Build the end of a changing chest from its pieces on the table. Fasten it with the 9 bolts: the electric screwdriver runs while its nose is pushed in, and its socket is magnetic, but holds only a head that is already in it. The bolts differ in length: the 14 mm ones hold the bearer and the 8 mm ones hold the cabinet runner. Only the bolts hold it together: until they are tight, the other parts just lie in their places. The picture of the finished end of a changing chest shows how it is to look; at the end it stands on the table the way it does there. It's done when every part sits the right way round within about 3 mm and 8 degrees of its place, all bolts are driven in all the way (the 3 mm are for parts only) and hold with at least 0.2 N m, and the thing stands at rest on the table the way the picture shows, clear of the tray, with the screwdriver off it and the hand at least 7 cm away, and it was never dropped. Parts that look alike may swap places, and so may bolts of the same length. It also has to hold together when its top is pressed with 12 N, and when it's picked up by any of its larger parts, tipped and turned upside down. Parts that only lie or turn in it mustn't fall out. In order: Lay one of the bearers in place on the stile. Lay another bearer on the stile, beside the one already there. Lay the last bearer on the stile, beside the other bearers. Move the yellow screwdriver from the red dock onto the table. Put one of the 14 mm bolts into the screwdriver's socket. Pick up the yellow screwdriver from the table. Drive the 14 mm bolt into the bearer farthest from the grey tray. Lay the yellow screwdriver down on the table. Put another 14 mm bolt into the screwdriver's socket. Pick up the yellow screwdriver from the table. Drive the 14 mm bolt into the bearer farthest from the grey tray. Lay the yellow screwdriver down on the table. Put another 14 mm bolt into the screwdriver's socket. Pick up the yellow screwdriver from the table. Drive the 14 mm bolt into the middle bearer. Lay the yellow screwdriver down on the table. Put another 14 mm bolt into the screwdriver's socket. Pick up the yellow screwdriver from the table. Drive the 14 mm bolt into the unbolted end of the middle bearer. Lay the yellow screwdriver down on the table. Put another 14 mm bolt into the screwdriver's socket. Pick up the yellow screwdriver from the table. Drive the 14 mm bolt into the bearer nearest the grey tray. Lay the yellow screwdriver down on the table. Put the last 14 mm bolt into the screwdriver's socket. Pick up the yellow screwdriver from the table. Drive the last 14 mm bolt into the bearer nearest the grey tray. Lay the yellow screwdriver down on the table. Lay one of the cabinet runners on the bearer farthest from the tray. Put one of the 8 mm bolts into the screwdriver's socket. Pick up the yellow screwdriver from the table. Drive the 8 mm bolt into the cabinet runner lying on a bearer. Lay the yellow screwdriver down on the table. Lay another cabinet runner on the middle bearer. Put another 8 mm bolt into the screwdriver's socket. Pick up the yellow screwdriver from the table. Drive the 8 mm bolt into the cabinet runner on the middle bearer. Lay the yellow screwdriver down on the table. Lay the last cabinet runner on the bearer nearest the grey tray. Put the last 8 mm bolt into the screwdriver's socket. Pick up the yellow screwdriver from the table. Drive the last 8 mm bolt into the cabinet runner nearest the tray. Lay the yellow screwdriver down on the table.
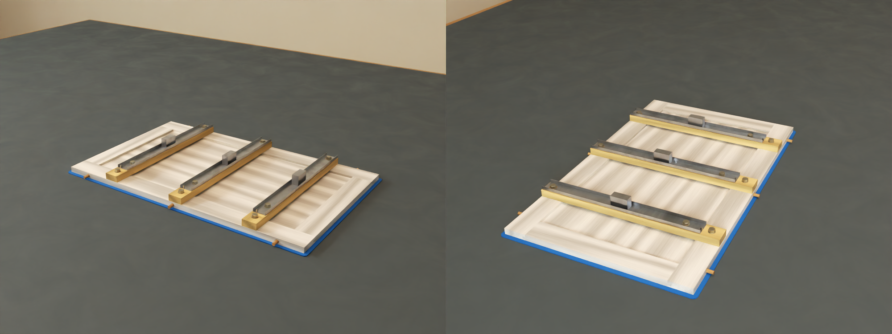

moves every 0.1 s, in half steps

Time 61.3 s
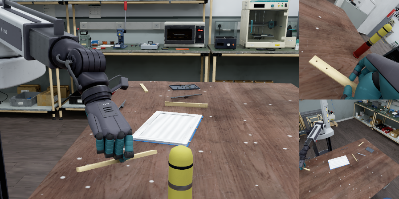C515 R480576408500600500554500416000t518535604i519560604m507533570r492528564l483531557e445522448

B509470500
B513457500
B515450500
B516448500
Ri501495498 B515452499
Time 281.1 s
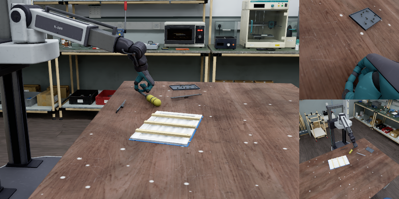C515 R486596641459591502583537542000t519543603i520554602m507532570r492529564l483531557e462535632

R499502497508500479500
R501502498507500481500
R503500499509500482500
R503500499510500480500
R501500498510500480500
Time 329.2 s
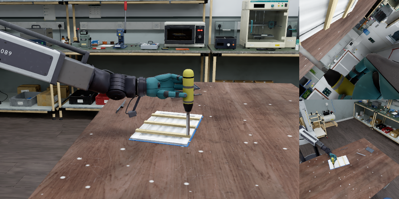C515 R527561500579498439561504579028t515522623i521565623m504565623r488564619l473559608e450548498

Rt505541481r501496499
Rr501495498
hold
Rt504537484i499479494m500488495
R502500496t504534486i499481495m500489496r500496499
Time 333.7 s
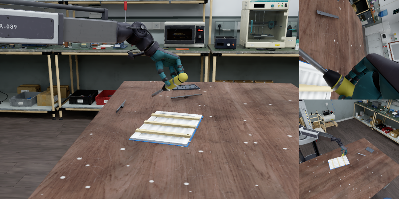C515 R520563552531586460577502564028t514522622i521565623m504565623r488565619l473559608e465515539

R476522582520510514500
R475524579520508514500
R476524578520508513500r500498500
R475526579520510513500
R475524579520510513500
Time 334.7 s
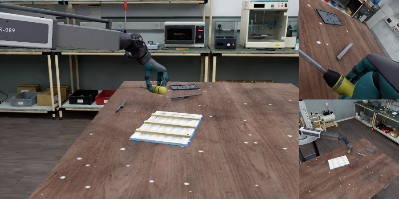C515 R504580599503600492587501549028t514521622i521565623m504565623r488565619l472559608e463526568

R483546550514506507500
R489544535509504505500
R495534518506502501500
R500520504t503528490
R501508498502500501500
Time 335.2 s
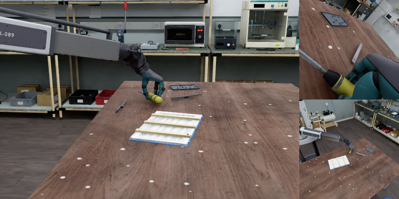C515 R501591608500600500589500546028t514521622i521565623m504565623r488565619l472559608e462536574

Rr501498500
Rt503528491l501500500
hold
Rr500497499
hold
hold
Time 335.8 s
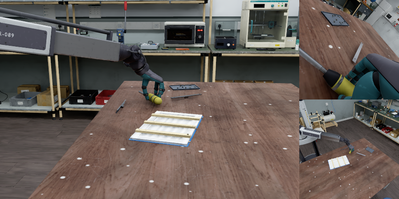C515 R501592608499600500589500546028t515522622i521565623m504565623r488564619l473560608e462536573

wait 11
Rr500498500
hold
hold
R501500498500502500500t503528490r500497499
R503502499
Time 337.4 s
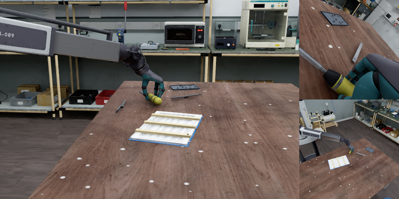C515 R501592608500600500589500545028t515522622i521565623m504565623r488564620l473560608e462536574

R503502499
R501502498500502500500
R501502498
R500502500501502498500
R500502500
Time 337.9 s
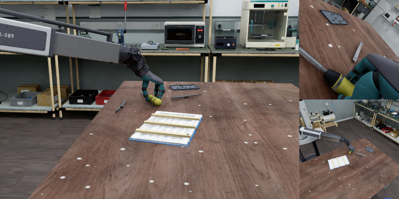C515 R501593609500600500590500544028t516522622i521565623m504565623r488564619l473560608e462538574

R500502500502502501500
hold
R501496498500500500500
hold
hold
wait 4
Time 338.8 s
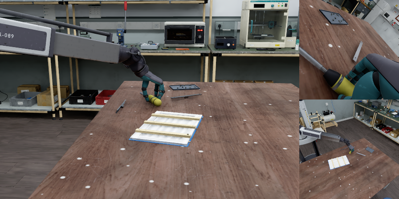C515 R501594609500600501590500544028t515522622i521565623m504565623r488564619l473560608e462538574

R501500498t501519495i500491498m500495498r500499500
Rt500505499i500498500m500499500
Rt500499500i500501500m500501500r500501500
Rl500501500
Rt500499500i500501500m500501500r500501500l500502500
Ri500501500m500501500r500502500
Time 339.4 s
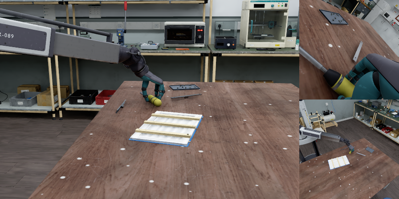C515 R501594609500600501590499544032t515519622i521567623m503566623r488565620l473560608e462538574

Rt500497500i500504500m500504500r500504500l500505500
Rt500495499i500513499m500508499r500509500l501506500
Rt500497499i500509499r500509500l500512500
Rt500501500i500504500r500506500l500511499
Rt500502500i500501500m501504500r500504500l499511499
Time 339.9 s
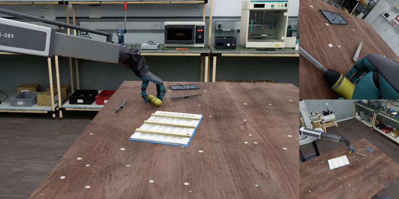C515 R501594609500600501590500544045t515516622i521577623m503574622r488575620l473572608e462538574

Rt500498500i500503500m501506500r500505500l499510498
Rt500494500i500507500m500508501r500508500l500508498
Rt500495500i500506500m500506500l500507498
Rl500504499
hold
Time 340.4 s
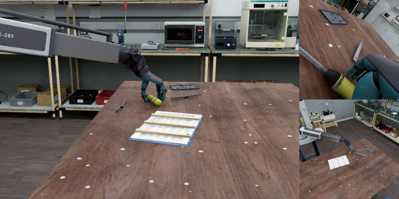C515 R501594609500600501590500544055t515512622i521583623m504583623r488583620l473585606e462538574

R501498498l499500500
R501492498
R501486498
R501476498
R501466498l500501500
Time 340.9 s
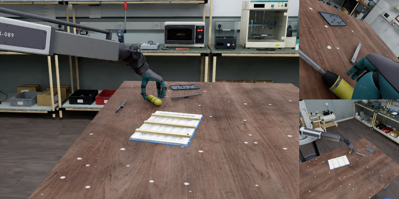C515 R501590609500600501590500543056t515512622i521583623m504583623r488583620l472584606e462536574

R501462498499502502500
R503464499499504502500l501500500
R503472499
R503482499500502500500
hold
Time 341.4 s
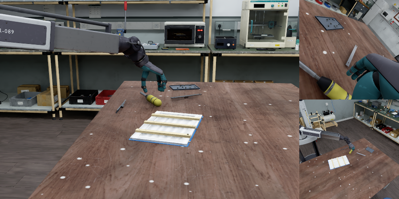C515 R502583609500600500591500541056t515512622i521583623m504583623r488583620l473584606e462529575

Rl499500500
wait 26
R501498498
R501492498
R501486498
R501476498
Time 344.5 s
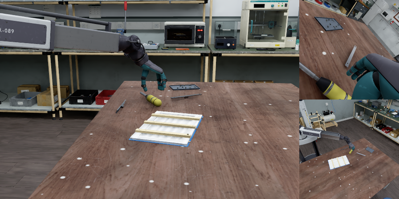C515 R501581609500600500591500541056t515512622i521583623m504583623r488583620l472584606e462527575

R501470498
R503474499
R503482499
R501490498
hold
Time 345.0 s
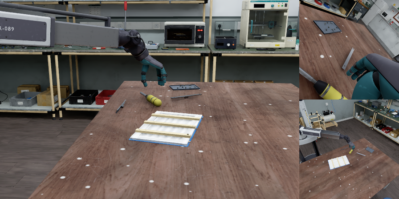C515 R501576609500600500591500541056t515512622i521583623m504583623r488583620l472584606e462523575

hold
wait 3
B499503500
B499506500
B498510500
B497514500
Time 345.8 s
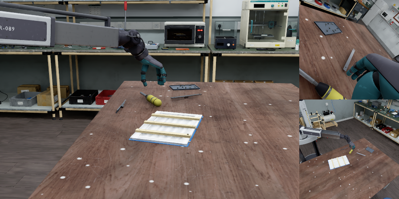C515 R501576611500600500591500541056t515512622i521583623m504583623r488583620l472584606e461523577

B496519500
B495523500
B494526500
B494529500
B493533500
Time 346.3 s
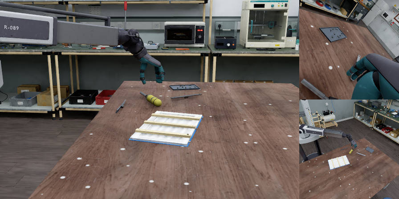C515 R500576622500600500591500541056t515512622i521583623m504583623r488583620l472584606e460523590

B492537500
B492540500
B491542500
B490545500
B490547500
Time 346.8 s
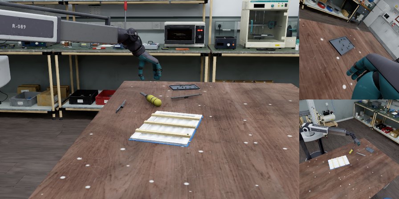C515 R497576646500600500591500541056t515512622i521583623m504583623r488583620l472584606e457523612

B490549500
B489551500
B489554500
B488555500
B488556500
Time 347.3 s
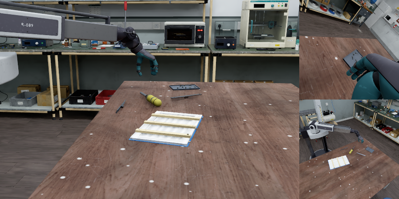C515 R494576671500600500591500541056t515512622i521583623m504583623r488583620l472584606e454523640

B488557500
B488557500
B488558500
B488558500
B488557500
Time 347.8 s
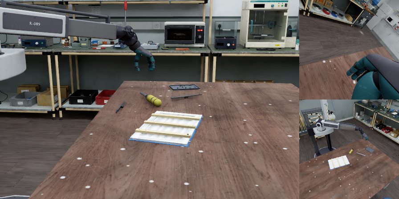C515 R491576705500600500591500541056t515512622i521583623m504583623r488583620l472584606e451523671

B488556500
B488556500
B488554500
B489553500
B489552500
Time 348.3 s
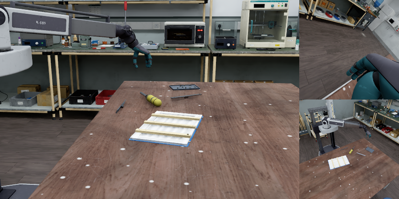C515 R487576732500600500591500541056t515512622i521583623m504583623r488583620l472584606e447523701

B489550500
B490547500
B491544500
B491542500
B492539500
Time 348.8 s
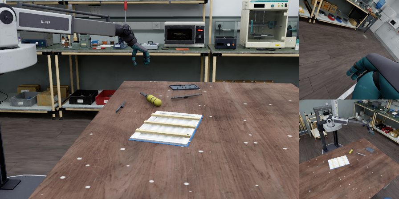C515 R485576758500600500591500541056t515512622i521583623m504583623r488583620l472584606e444523726

B493536500
B493532500
B493529500
B494526500
B496522500
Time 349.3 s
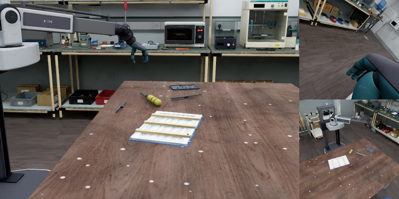C515 R482576776500600500591500541056t515512622i521583623m504583623r488583620l472584606e442523743

B497518500
B497514500
B498510500
B499506500
hold
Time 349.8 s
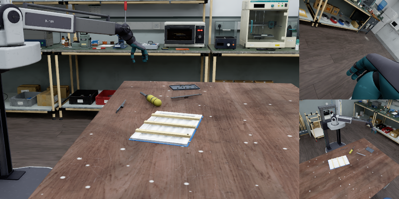C515 R482576785500600500591500541056t515512622i521583623m504583623r488583620l472584606e442523750

hold
hold
hold
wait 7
Rl501499500
Rt500496500i499505499m500493499r500497499
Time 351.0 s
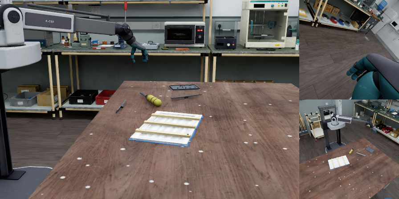C515 R482576785500600500591500541056t515512622i521583623m504583623r488583620l472584606e442523751

Rt500488501i497512498m500476491r500483497l501491501
Rt500482500i496517496m501462477r501464483l504472497
Rt500482500i496516496m502464469r503457471l507458483
Rt500488499i497510497m502479479r504465464l507459468
Rm501492490r503482474l506477473
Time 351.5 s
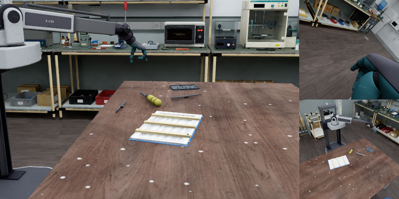C515 R482576785500600500591500541065t515492622i516603619m506541595r490538593l478542592e442523751

Rm501496492l503491483
Rr500499495l502497491
Rr500499498l502499495
Rl501499496
R505500491500502500500t500504500i500497501l501500498
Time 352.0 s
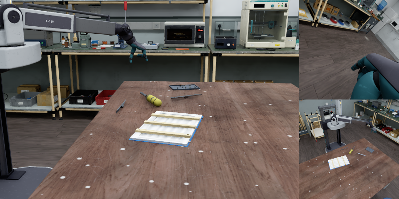C515 R482576785500600500591500541065t515490622i516604618m507537587r492532579l481533573e442523751

R511500479500504500500t500508500i500494502r500500499
R518502460499508502500t500510500i500491503
R527504438497514501500t500511500i500490503
R535504423497518501500t500510495i499491499
R537504418496520503500t500512488i499490492
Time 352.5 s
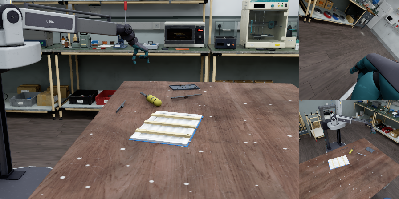C515 R487577772499600499595501532046t515504621i516592622m507537587r492531578l481533571e445523742

R538506416496520503500t500510487i500489487
R538506416497520501500t501509489i502489485
R539506414497520501500t501508493i502490490
R539504414496520503500t501509495i501490495
R537504414496518503500t501510497i501490499
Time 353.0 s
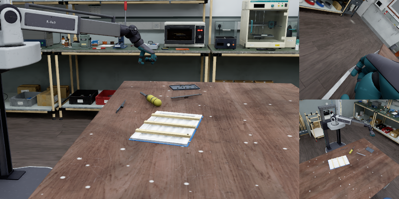C515 R497579750496600497599504514022t516519606i517575605m507537587r492531578l481533571e453524728

R538506412496520503500t501511498i501490499
R540506413496520503500t501511499i502490499
R539504414496520503500i501495500
R539504414496520503500t500505500i500495500
R539506414496520503500t500495499i500498499m500499500r500500499l501500499
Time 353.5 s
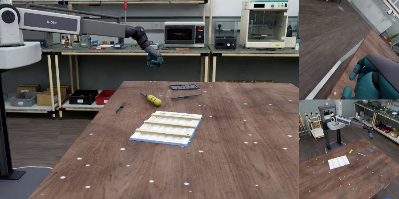C515 R507580727493600495600507496002t518533604i518563605m507537587r492531578l481533571e462524713

R539506414497518501500t500498499i501494498m500498497r500499496l501499497
R536506415497518501500t500502498i501493496m500498496l502499496
R536504415496520503500m500498496r500499496
R537504414498520504500t501506498m500498496r500499496l502500496
R537504414498520504500t500501501i499505503m500501503r499501503l500501502
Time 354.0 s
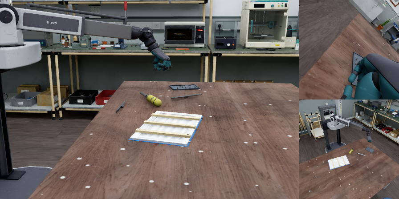C515 R517582705490599495597509478000t518534602i520556601m507534582r492530574l482531566e472525698

R537506414498520504500m500501503r499501503
R539506414496520503500l500501502
R540506413496520503500t500499501m499501502r500500502l500501502
R537506414498518504500r500500501
R536508415499518502500m500501502
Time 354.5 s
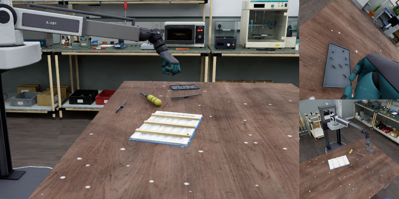C515 R527583682486599496591512461000t518534604i518561605m506535586r491531578l482533569e484527683

R531514430499516502500m500501501
R521524450499512502500
R513528471
R505526487498502499500
R502516496
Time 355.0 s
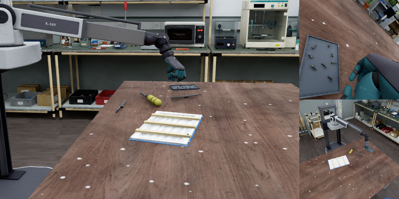C515 R532589670484599497587512453000t518534604i518561605m506536587r491531578l482533569e490532675

R500506500
hold
hold
hold
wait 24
R504504502
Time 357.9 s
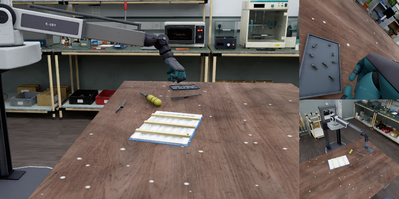C515 R532590670485599496587512453000t518534604i518561605m506536587r491531578l482533569e490532675

R505508507
R510514516
R514522521
R514526521
R512526515
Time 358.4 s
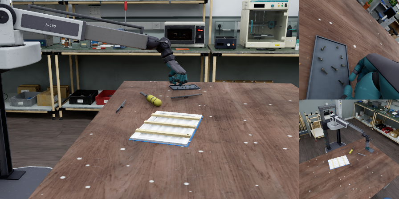C515 R535595675484599496587512453000t518534604i518561605m506536587r491531578l482533569e493537679

R507522508500498500500
R503520504
R500514500
R501508498
R501504498
hold
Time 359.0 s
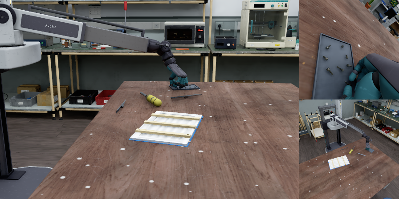C515 R536599676485599496588512453000t518534604i519561604m506536587r491531578l482533569e494541680

hold
Ri500501501
hold
Ri500502501
Ri499502501
hold
R501504498
Rt500501500i500500501l500500501
Ri500499500r500500499
Rt500504498i500497499m500499497r500499497l501499499
R500504500t500507497i501494498m500498496r500499496l502499496
R500504500t500505498i501496499m500498496r500499496
Rt500504499i500496499m500498496r500499496l502499496
